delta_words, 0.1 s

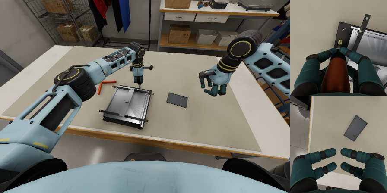R 299 372 296, 0 100 0, -17 0 99, 8, tips 19 -12 109, 19 12 109, -19 12 109, -19 -12 109. L -42 485 471, 1 100 5, 0 5 -100, 4, tips 21 10 128, 19 -11 129, -19 -2 129, -19 7 130. Base. Head 0 55. Camera 626, 0 82 57, 100 0 0

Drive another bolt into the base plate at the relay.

R right 0t500500500i500500500m500500500r500500501 L down 5 tipaway 0 close 4t497485492i500527483m500526481r500469479 B500500500
